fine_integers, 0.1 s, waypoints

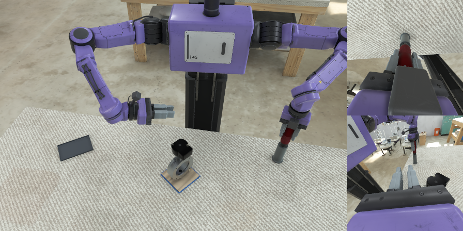R 422 -123 288, -25 95 -18, 97 26 0, 18. L 384 333 167, 0 -1 -100, -34 -94 1, 35. Camera 1136 -5 1008, -69 -10 -72, -12 99 -3
42227,-12349,28774,-11276,-14720,-9414,1754,38399,33313,16692,30856,-5343,5,3520

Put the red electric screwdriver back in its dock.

42142,-12391,28767,-11265,-14722,-9426,1754,38392,33235,16659,30846,-5357,5,0
